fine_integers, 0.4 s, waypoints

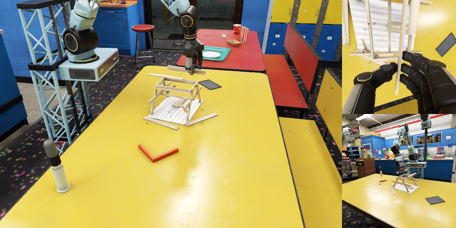R 652 -6 251, 6 23 -97, 24 94 24, 2, tips 0 -14 176, 30 13 178, 0 11 178, -30 10 178. Base. Camera 729 -1325 729, -13 86 -49, 99 14 -1
65224,-589,25110,3892,30638,3662,217,0,-1419,17600,3034,1253,17803,0,1127,17803,-3034,1012,17837,0,0,0

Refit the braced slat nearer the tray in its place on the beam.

64878,3770,23838,3998,31263,-4131,0,0,-961,17438,3034,1042,17755,0,880,17725,-3034,765,17768,5,6,-2
